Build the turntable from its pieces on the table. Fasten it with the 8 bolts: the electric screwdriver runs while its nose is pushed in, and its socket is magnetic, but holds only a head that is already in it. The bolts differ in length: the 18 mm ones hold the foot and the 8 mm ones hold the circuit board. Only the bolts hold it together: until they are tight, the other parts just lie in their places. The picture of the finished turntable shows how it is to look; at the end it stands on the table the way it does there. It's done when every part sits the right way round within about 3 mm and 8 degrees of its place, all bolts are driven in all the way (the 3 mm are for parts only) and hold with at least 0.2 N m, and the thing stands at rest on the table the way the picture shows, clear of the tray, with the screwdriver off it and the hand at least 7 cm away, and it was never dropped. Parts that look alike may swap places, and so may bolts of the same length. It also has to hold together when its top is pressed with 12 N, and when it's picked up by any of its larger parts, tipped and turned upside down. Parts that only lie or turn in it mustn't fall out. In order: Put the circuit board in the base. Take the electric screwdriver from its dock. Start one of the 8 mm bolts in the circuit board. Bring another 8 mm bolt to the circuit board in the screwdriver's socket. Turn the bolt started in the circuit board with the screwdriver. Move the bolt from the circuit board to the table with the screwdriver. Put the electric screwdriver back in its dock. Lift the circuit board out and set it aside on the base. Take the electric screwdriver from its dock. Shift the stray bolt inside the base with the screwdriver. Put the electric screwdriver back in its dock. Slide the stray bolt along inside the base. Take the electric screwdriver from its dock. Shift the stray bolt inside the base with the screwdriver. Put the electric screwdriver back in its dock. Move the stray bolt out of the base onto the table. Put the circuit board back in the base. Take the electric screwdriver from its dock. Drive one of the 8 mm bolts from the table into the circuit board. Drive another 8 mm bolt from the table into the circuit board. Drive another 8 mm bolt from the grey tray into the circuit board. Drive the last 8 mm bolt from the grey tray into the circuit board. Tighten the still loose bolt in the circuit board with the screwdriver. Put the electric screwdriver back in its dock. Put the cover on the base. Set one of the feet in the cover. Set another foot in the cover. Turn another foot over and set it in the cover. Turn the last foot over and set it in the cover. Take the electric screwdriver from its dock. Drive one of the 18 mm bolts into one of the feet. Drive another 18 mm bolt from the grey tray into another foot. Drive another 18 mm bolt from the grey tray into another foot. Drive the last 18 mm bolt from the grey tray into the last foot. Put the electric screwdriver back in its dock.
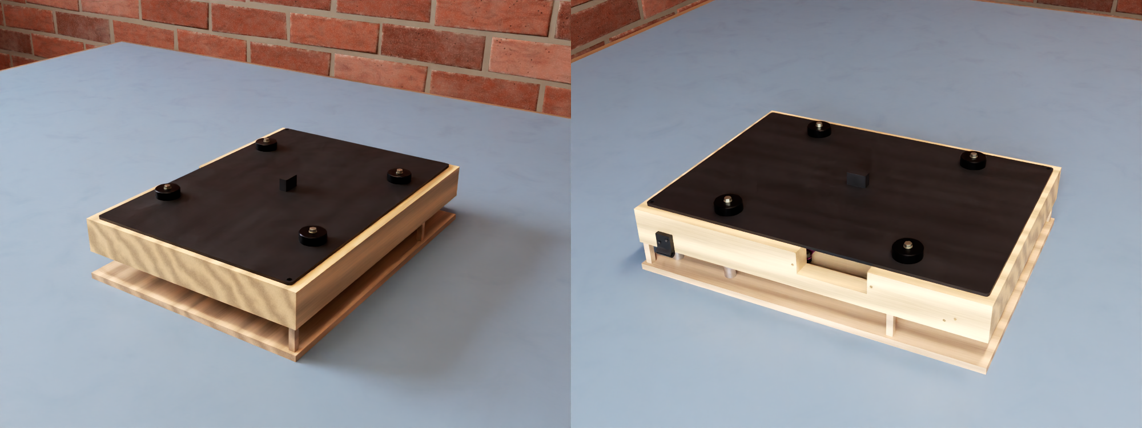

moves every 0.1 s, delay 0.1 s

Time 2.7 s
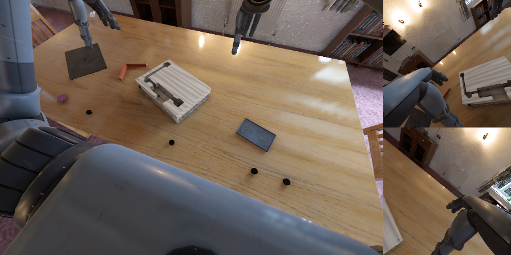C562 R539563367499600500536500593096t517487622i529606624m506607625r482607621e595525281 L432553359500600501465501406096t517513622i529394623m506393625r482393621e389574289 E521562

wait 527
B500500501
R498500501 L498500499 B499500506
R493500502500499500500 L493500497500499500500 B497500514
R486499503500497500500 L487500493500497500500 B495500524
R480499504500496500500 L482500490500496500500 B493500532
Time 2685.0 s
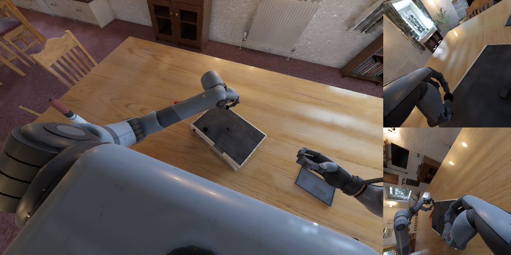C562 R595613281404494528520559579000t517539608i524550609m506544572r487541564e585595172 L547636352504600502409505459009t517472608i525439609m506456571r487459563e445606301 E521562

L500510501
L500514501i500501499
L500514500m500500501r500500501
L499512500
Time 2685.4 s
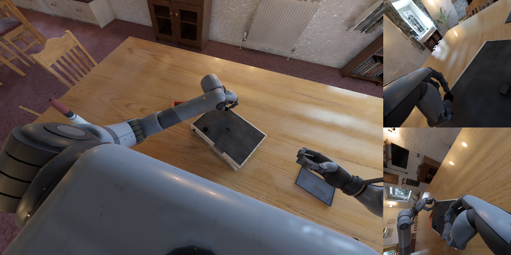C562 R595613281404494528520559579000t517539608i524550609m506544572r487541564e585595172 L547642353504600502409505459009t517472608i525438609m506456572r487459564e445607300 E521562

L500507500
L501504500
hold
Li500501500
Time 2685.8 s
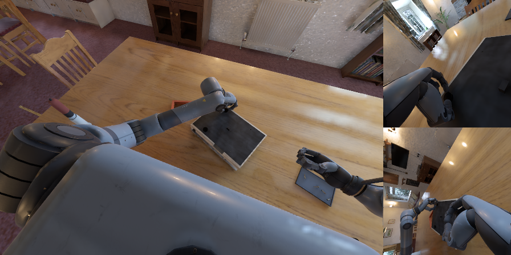C562 R595613281404494528520559579000t517539608i524551609m506544572r487541564e585595172 L547644353504600502409505459008t517472607i525439608m506456572r487459564e445608300 E521562

hold
hold
hold
hold
Lt500501500i500499500m500500501r500500501
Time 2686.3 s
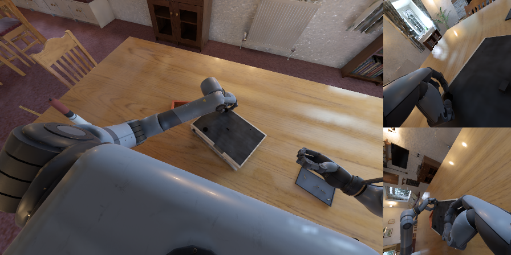C562 R595613281404494528520559579000t517539608i524551609m506544572r487541564e585595172 L547644353504600503409505459008t517472607i525439609m506456572r487459564e445608300 E521562

Lt500503500i500496500m500500502r500500502
Lt500504500i501493500m500500502
Lm500500502
hold
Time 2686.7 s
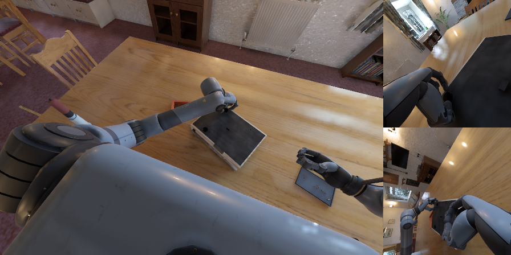C562 R595613281404494528520559579000t517539608i524550609m506544572r487541564e585595172 L547644353504600502409505459015t517476607i526433609m506456574r487459566e445608300 E521562

hold
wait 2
L499498500
L499495499
L500490499
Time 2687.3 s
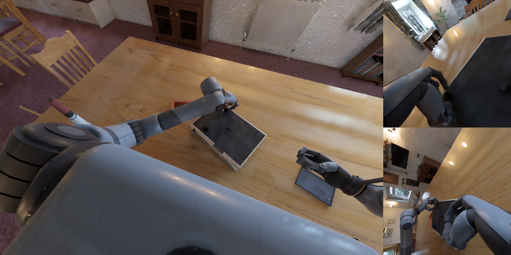C562 R595613281404494528520559579000t518540608i524550609m506544572r487541564e585595172 L547643352504600502409505459016t517476607i526432609m506456575r487459566e445607300 E521562

L500485500
L500485501
L499489501
L499494500
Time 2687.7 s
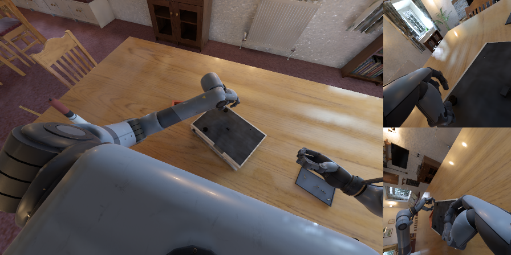C562 R595613281404494528520559579000t518540608i524550609m506544572r487541564e585595172 L547638353504600503409505459016t517476607i526432609m506456575r487459566e445607301 E521562

hold
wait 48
E490500
E466500
E438500
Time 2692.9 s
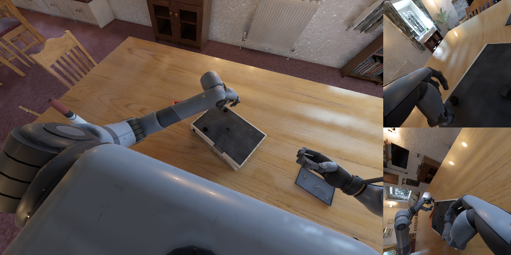C562 R594613283404494526518559579000t518540608i524550609m506544572r487541564e587595174 L544637354504600503410505457016t517476607i526432609m506456575r487459566e443606300 E520562

E423500
E431500
E456500
hold
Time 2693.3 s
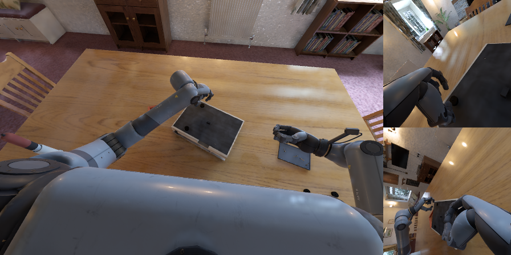C562 R575613308400494497494559581000t518540608i524550609m506544572r487541564e600595202 L506637361503600504426505433016t517476607i526432609m506456575r487459566e426606281 E503562

hold
hold
hold
hold
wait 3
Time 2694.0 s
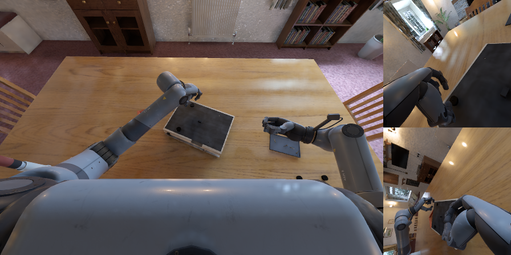C562 R571613312400494492490559581000t518540608i524550609m506544572r487541564e601595207 L501637361503600504429505429016t517476607i526432609m506456575r487459566e424606277 E500562

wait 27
R501500499m500500501r500500501
R505502496500500496500t500497500i501504500
R511505492501500491500t499490501i501512500m500500502r500500502
R519510485502500485500t500485500i502517500m500500502 L500499500
R525515478503500479500i501514500
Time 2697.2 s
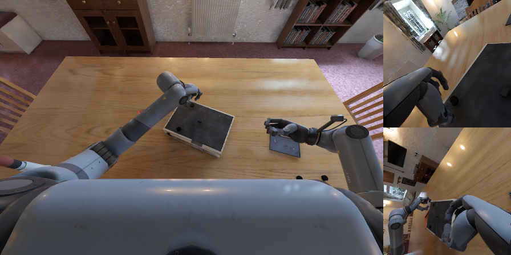C562 R576616308401508492498558581005t517531608i525561609m506544574r487541566e602592203 L501637361503600504429505429016t517476607i526432609m506456575r487459566e424606277 E500562

R529517474503500474500
R531518472503500472500
R532519472503500471500
R532520472503500471500
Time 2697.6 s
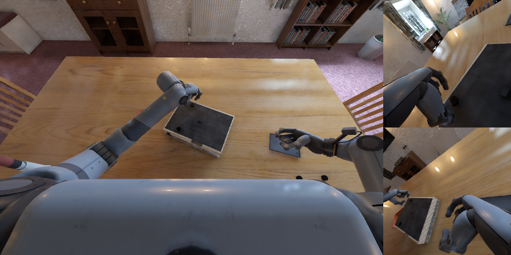C562 R591626296413548494522550584015t517524608i526569609m506544575r487541566e601582192 L501637361503600504429505429016t517476607i526432609m506456575r487459566e424606277 E500562

R530520473503500471500
R530520473503499471500e474498477
R530520474503499471500e460517481
R529521474503500471500e456517483
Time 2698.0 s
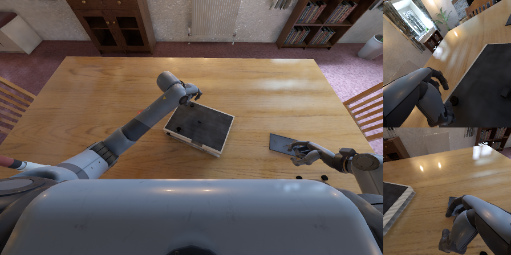C562 R606637284442581497540532586016t518524608i526569609m506544575r487541566e590582182 L501637361503600504429505429016t517476607i526432609m506456575r487459566e424606277 E500562

R528522474503501471500
R528524474503500472500
R526523474503500473500
R522521476502500476500
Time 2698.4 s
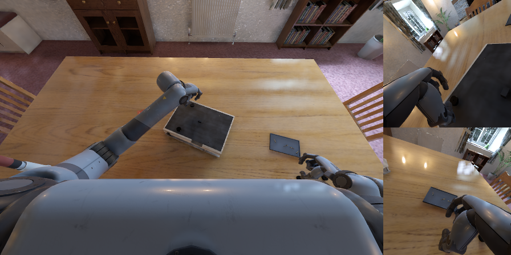C562 R620647273481598502549508587016t518524608i526569609m506544575r487541566e573582174 L501637361503600504429505429016t517476607i526432609m506456575r487459566e424606277 E500562

R515515482502500482500
R509510489502500488500
R505506494
hold
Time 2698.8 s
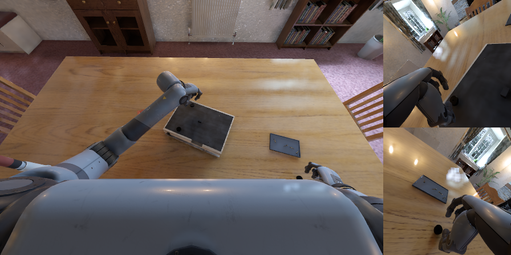C562 R626652267500600504549497587016t518524608i526569609m506544575r487541566e565583173 L501637361503600504429505429016t517476607i526432609m506456575r487459566e424606277 E500562

hold
hold
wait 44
R500503500
R500507500
